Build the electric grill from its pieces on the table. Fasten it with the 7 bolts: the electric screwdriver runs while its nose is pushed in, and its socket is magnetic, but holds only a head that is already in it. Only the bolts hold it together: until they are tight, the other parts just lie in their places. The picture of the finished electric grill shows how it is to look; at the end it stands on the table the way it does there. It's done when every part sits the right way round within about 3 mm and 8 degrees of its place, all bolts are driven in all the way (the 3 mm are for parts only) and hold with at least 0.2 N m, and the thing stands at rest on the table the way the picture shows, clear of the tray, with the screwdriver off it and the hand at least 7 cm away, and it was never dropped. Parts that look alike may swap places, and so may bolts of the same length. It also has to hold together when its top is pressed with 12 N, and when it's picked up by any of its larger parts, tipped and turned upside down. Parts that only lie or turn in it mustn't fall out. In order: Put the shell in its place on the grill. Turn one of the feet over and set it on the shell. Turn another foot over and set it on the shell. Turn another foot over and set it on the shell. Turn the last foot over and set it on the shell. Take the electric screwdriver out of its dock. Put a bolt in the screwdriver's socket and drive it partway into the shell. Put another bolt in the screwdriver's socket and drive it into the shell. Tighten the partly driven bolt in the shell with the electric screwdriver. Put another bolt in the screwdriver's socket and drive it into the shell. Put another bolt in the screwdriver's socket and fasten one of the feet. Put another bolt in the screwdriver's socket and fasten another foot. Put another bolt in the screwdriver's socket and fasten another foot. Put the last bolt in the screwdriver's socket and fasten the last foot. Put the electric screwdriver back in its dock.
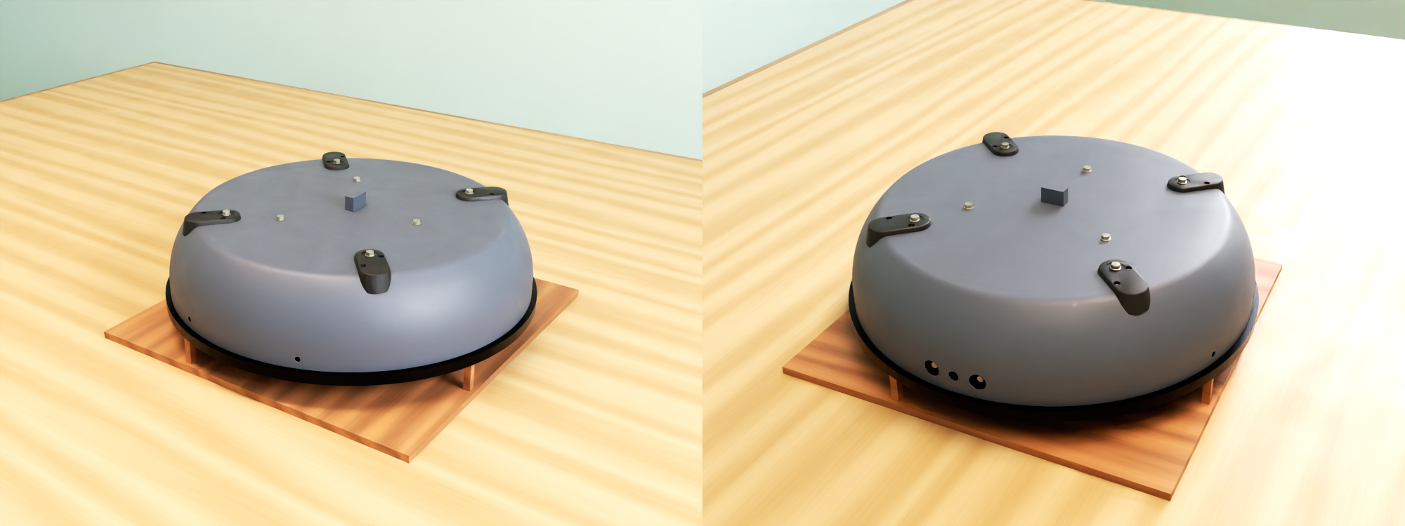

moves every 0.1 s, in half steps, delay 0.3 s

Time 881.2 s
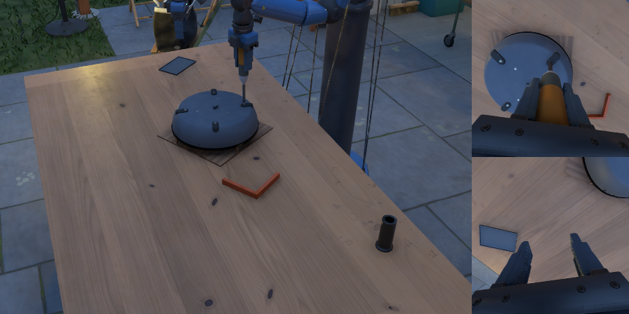C536 R447711732499600499491499400060e514674771 L504712665501600502569500427034e576671691

hold
hold
hold
hold
hold
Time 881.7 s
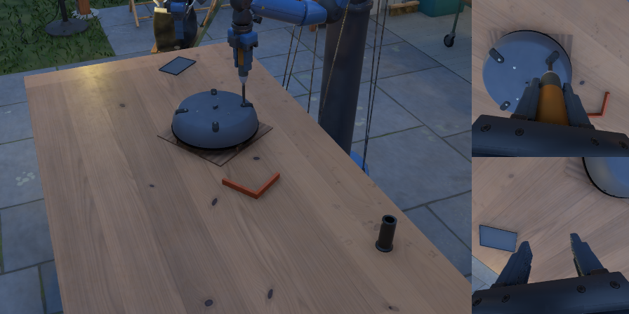C536 R447711732499600499491499400060e514674770 L504712665502600501569499427034e577672691

hold
hold
L498504504
hold
L499504506
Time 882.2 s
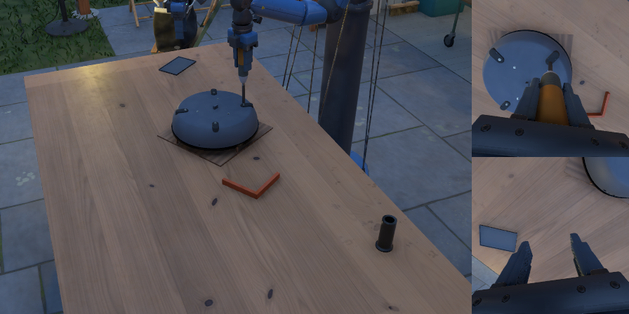C536 R447711732499600499491499400060e514674771 L504712665501600501569500427034e577672691

hold
L499504506
L499504506
L499504506
hold
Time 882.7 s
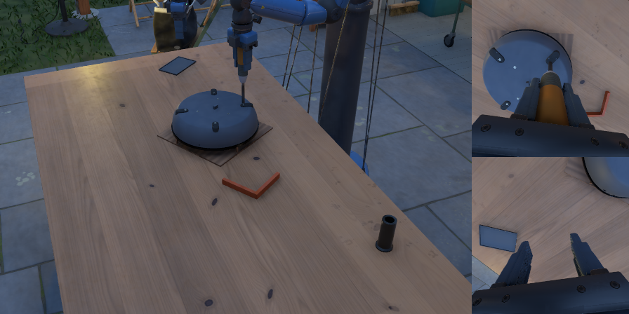C536 R447711732499600499491499400060e514674771 L504712665501600500569499427034e577672691

hold
hold
hold
hold
hold
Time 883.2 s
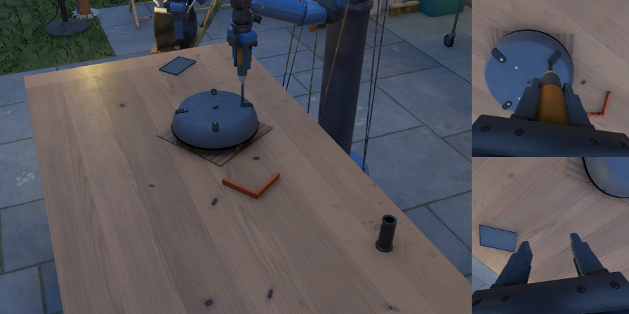C536 R447711732499600499491499400060e514674771 L504712666500600500569500427034e577672691

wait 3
L502500503
L504496502
L506498501
L506498498
L504500499
L503504500
L500506500
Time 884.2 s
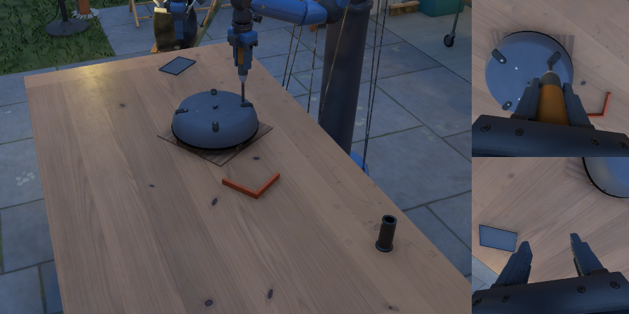C536 R447711732499600499491499400060e514674771 L504711666501600501569500427034e577672691

L500506500
hold
hold
hold
hold
hold
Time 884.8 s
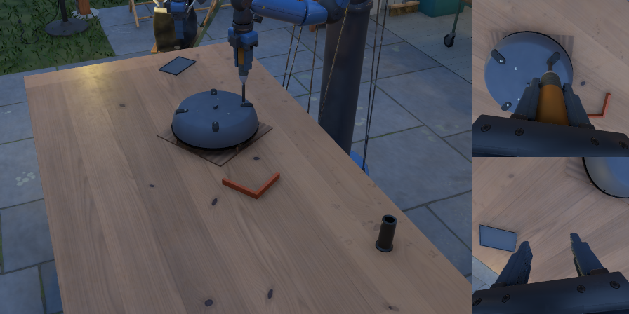C536 R447711732499600499491499400060e514674771 L504712666501600501569500427034e577672691

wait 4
L500504497
hold
L500504497
L500504497
L501504494
hold
hold
